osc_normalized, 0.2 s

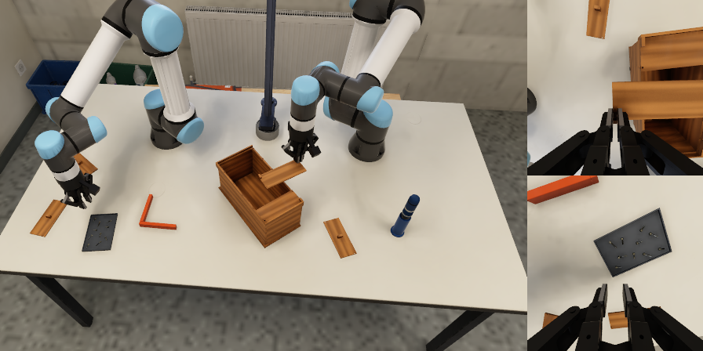R 488 -590 114, 1 0 -100, 96 -29 1, 22. L 337 126 238, 0 1 -100, 54 -84 -1, 6. Camera 1195 72 1197, -62 -5 -78, -8 100 0

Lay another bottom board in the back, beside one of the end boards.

[0.015, -0.272, -0.041, -0.004, 0.000, 0.054, 0.48, -0.128, -0.240, -0.014, 0.000, -0.004, 0.051, 0.99]
